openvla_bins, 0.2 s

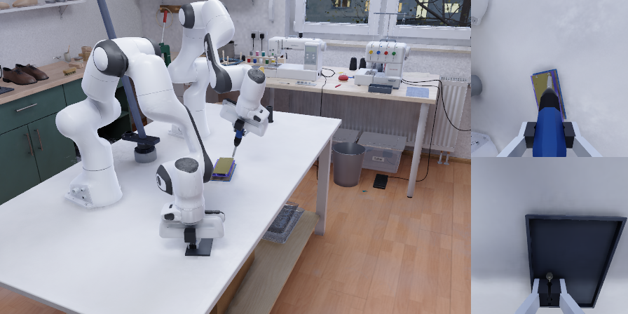R -133 275 1357, 2 91 42, 100 0 -4, 3. L 20 -106 1772, -20 69 70, 88 45 -18, 28. Camera 1587, -2 -91 -42

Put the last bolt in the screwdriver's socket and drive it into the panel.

128 128 128 128 128 128 19 128 128 128 128 128 128 0
